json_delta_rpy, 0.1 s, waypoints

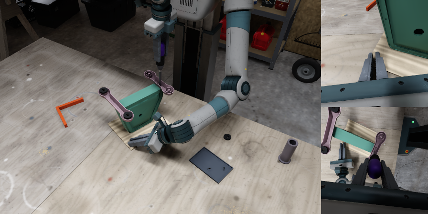R 471 124 342, -6 -4 -100, -100 7 6, 33. L 670 112 22, 16 -79 -60, -98 -19 -2, 8. Base. Camera 1257 616 976, -61 -38 -70, -53 85 0

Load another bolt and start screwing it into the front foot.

{"right": {"position": {"x": 2.6, "y": 0.0, "z": -2.5}, "rotation": {"roll": -0.3, "pitch": 0.6, "yaw": 0.0}, "grip": 0.18}, "left": {"position": {"x": -4.9, "y": 0.6, "z": -26.5}, "rotation": {"roll": 3.2, "pitch": 1.6, "yaw": 0.0}, "grip": 0.07}, "base": {"forward": 0.1, "left": 0.3, "turn_left": 0.0}}
